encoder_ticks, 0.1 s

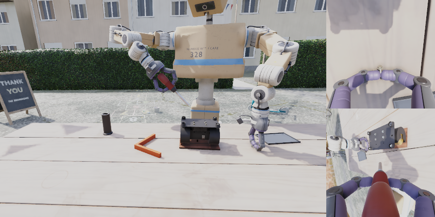R joints 102 52 -110 109 -37 24 -114, 391 -152 230, 2 70 -71, 0 -71 -70, 23, tips 0 -21 130, 0 19 130. L joints 72 13 -96 50 -70 -7 135, 459 215 -7, 0 0 -100, -99 -16 0, 0, tips 0 8 125, 0 -7 126. Torso joints 513. Base. Camera 1175 14 366, -93 -25 -28, -25 97 -2
3208,2642,799,3286,1626,2325,751,23,0,-21,130,0,19,130,2869,2198,955,2611,1256,1965,3588,0,0,8,125,0,-7,126,513,0,0,2048

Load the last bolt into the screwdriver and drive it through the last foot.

3211,2645,800,3290,1625,2324,752,8,0,-7,123,0,-3,116,2872,2201,960,2621,1247,1962,3595,0,0,1,122,0,6,118,513,0,0,2048
